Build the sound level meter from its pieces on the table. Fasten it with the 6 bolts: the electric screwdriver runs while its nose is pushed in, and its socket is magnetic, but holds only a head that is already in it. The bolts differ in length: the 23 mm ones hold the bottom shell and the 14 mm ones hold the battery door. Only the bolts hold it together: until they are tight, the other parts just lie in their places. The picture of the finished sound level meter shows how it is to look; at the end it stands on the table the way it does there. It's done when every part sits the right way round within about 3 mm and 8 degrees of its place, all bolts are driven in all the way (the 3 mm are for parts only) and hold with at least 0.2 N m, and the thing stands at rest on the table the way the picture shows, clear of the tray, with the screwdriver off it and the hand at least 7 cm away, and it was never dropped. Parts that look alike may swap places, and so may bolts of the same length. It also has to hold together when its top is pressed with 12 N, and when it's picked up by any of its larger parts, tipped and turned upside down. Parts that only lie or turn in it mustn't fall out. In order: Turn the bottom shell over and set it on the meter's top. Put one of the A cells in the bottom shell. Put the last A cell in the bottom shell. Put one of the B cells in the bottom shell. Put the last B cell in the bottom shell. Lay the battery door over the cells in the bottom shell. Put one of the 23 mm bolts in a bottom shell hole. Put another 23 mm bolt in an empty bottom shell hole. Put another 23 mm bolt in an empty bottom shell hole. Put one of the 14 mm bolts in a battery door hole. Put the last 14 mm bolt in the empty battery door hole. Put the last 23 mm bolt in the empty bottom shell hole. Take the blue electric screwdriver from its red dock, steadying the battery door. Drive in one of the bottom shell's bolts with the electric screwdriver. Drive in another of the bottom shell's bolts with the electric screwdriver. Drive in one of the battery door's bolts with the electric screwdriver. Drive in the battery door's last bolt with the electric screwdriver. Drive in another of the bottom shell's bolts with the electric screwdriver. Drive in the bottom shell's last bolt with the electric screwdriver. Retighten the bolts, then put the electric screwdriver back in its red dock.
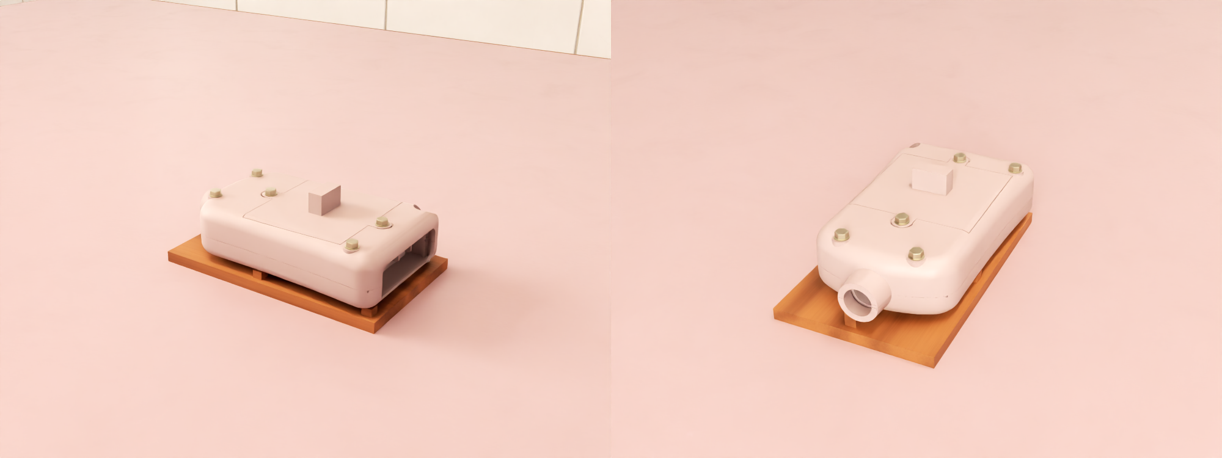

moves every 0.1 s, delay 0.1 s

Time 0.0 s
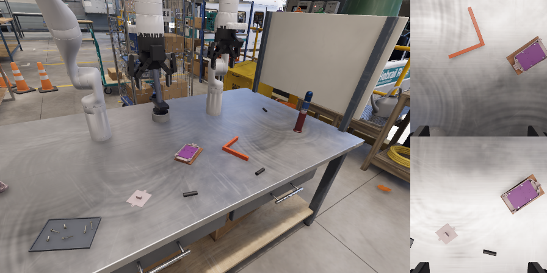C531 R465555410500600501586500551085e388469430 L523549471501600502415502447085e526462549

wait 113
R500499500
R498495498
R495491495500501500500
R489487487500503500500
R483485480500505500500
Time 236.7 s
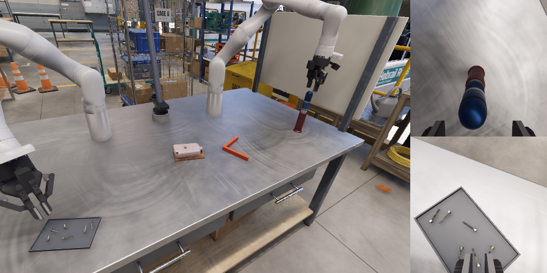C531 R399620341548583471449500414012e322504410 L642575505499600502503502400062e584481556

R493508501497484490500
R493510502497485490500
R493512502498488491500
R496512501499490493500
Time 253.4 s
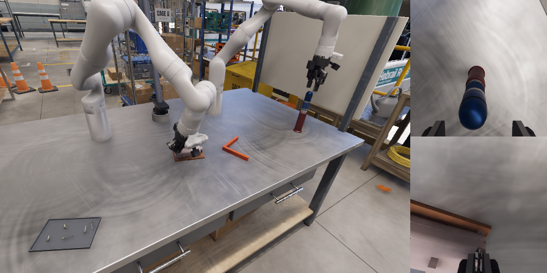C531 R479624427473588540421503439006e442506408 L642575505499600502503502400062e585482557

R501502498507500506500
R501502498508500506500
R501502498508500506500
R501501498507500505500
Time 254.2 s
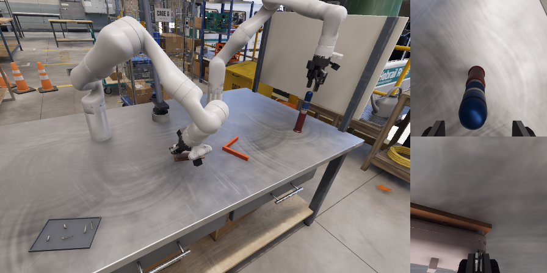C531 R480625426464578552420503440006e448519402 L642575505499600502503502400062e584482557

hold
R500500500500500500514
R500500500500500500506
hold
hold
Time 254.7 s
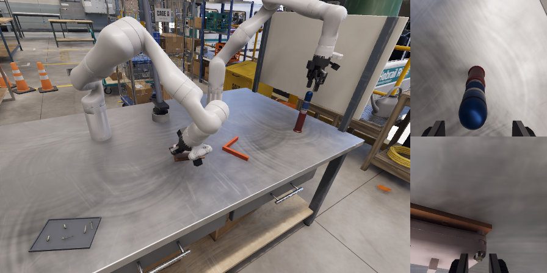C531 R480625426464578552420503440019e448520402 L642575505499600502503502400062e585482557

hold
hold
R500498500
R501495500
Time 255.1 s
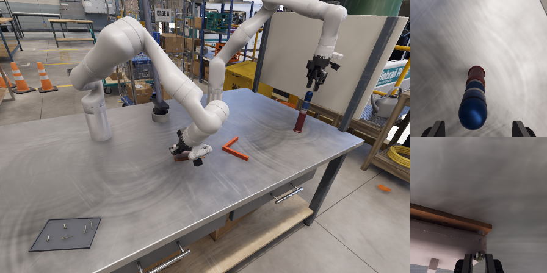C531 R480625426464578552420503440012e448520402 L642575505499600502503502400062e585482557

R501492499
R500490499
R500491499
hold
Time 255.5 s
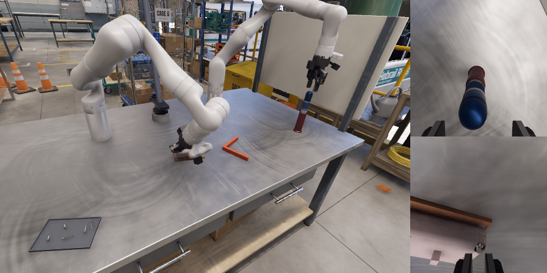C531 R480621426464578552420503440012e447517403 L642575505499600502503502400062e585482557

hold
hold
hold
hold
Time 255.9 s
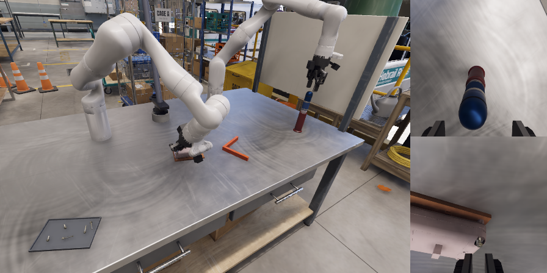C531 R480621426464578552420503440012e447517403 L642575505499600502503502400062e585482557

hold
hold
hold
hold
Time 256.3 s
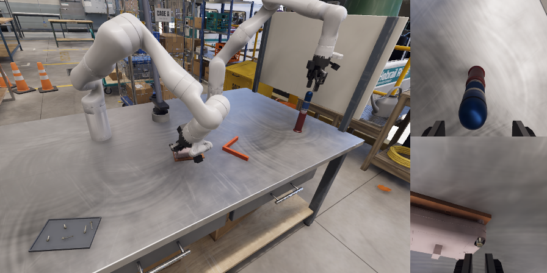C531 R480621426464578552420503440012e447518403 L642575505499600502503502400062e585482557

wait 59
R499498499
R497494497499499499500
R493490492497497498500
R488489486495494496500
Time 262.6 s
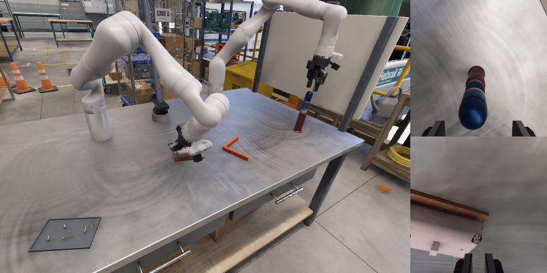C531 R479619425464578550421503439012e447516403 L642575505499600502503502400062e585482557

R483490480493492494500
R479491474491490491500
R478492471490489489500
R477493469490488489500
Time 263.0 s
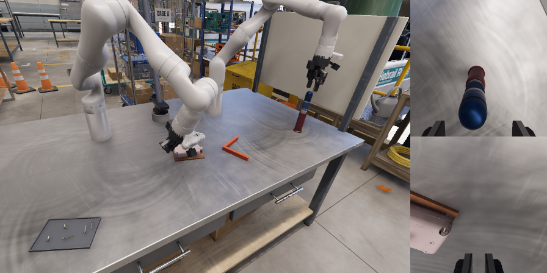C531 R470615414468588534431504427012e435501406 L642575505499600502503502400062e585482557

R477494470490488489500e464469506
R477495471491488488500
R476496470491488488500
R477497469492488487500
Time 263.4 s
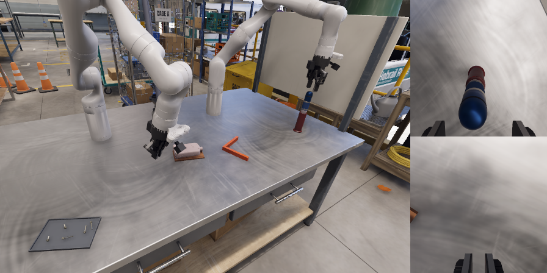C531 R459614401479596517446503416012e420489409 L642575505499600502503502400062e585482557

R477498468493489487500
R477498468493489487500
R478498468494488486500
R478498468494488486500
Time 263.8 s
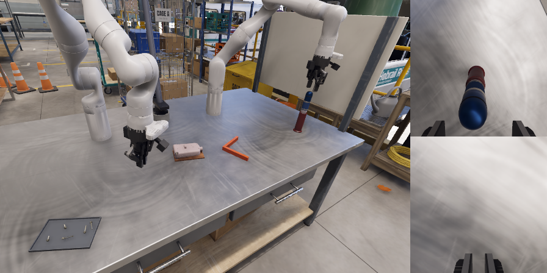C531 R449614387497600504463503407012e402482411 L642575505499600502503502400062e585482557

R477499469495489486500
R479499471496490486500
R479500473497490487500
R480501475498490487500e447511485
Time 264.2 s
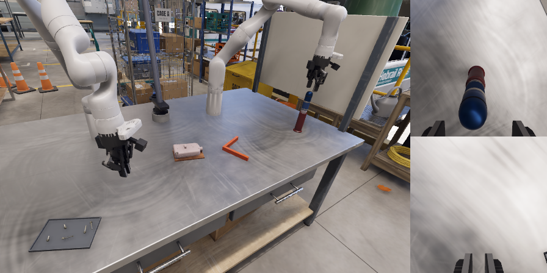C531 R440613375516599498479502402012e382480409 L642575505499600502503502400062e585482557

R479503476499491487500e441518481
R479504475499491487500
R479504475499490487500
R478504473500490487500
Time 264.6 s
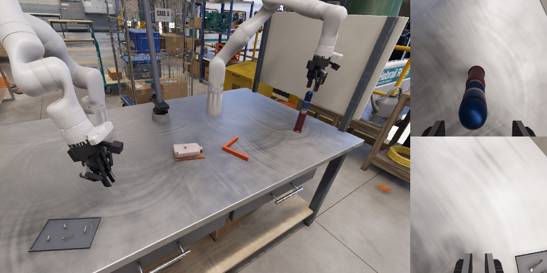C531 R431615364534594499494501400012e358489403 L642575505499600502503502400062e585482557

R478505473500490487500
R477506472501490486500
R477507471502489486500
R477507469502489485500
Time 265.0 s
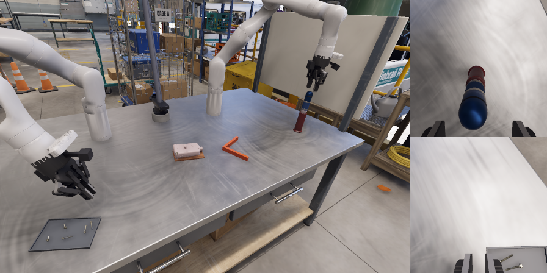C531 R422617354549587505508501400012e339503398 L642575505499600502503502400062e585482557

R478508470503488485500
R476510472504489486500
R479513475505489487500
R481515476505490488500
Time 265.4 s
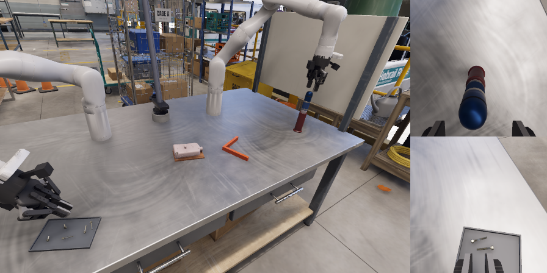C531 R412619341565574516524500403012e322529392 L642575505499600502503502400062e585482557

R487517481504492490500
R492518486504494493500
R497516492503496496500
R499513497502498498500
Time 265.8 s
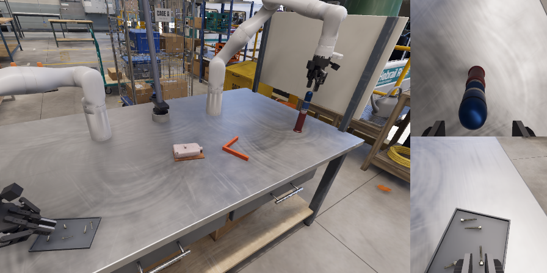C531 R406626333572564526534500406012e322550384 L642575505499600502503502400062e585482557

hold
R501503500
hold
hold
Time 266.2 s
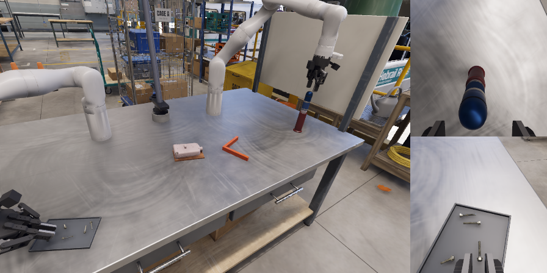C531 R406629333573563528535501406012e323554382 L642575505499600502503502400062e585482557

R501500501
hold
hold
hold
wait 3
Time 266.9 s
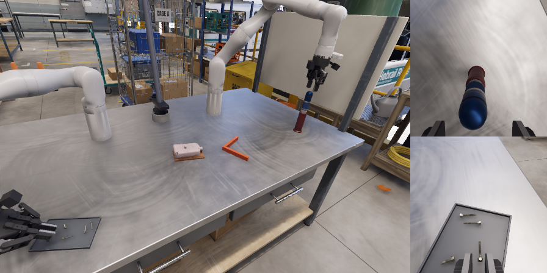C531 R406629333572563528535501406012e323554382 L642575505499600502503502400062e585482557

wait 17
R504502502500499500500
R509505503
R511509504
R509511504
R506510503e499508500
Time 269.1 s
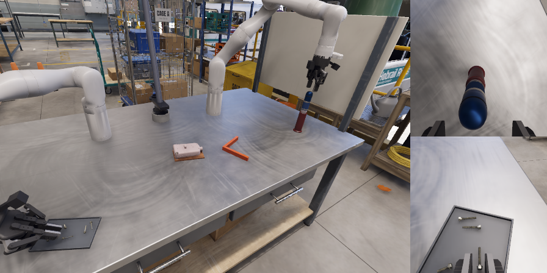C531 R410631334572563529536501407012e325556381 L642575505499600502503502400062e585482557

R504508501
R501506500
R501505501
R501503501
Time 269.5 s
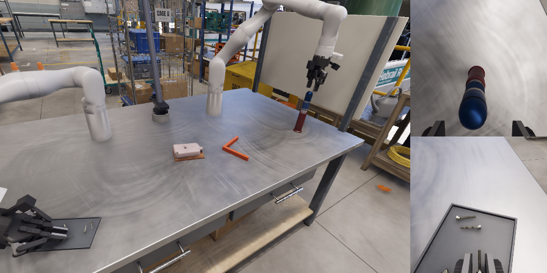C531 R411635334572563528536501407012e325558381 L642575505499600502503502400062e585482557

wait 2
R500500500500500500494
R500500500500500500494
R500500500500500500494
hold
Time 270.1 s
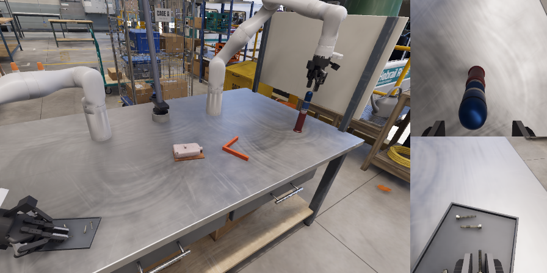C531 R411635335572563529536501407007e324558381 L642575505499600502503502400062e585482557

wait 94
R501498500
R501492500
R502484503499500501500
R504477509498501503500
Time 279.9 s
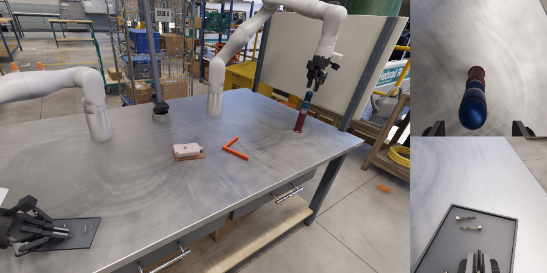C531 R412633335572563528536501407006e324555382 L642575505499600502503502400062e585482557

R510473516498503506500
R516472524497505509500
R520475531496506510500
R522480536496506512500
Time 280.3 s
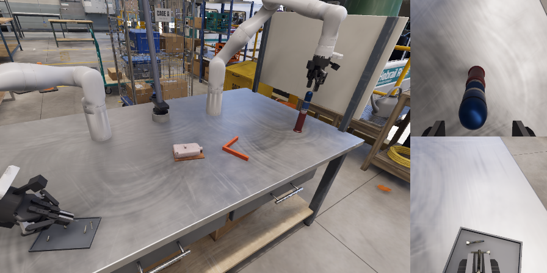C531 R416623341568569524532501405006e323541386 L642575505499600502503502400062e585482557

R523484540496507513500
R525486542496508514500
R523489544497508514500
R523489546497507514500
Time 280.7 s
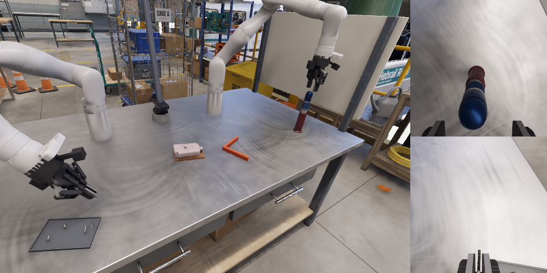C531 R428615360553584512521501402006e336506397 L642575505499600502503502400062e584482557

R522491545497507514500
R523493542498507514500
R521495538498507513500
R521495537498507512500
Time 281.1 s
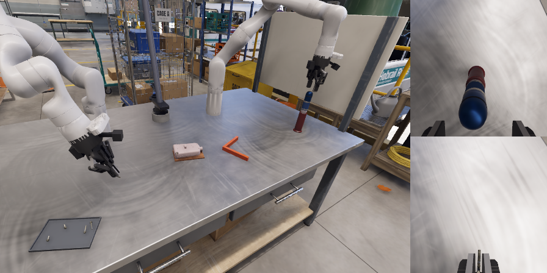C531 R437612378535593505510502400006e362484407 L642575505499600502503502400062e584482557

R522495537499506512500
R522496536500506512500
R521497534500506512500
R521499534500506512500
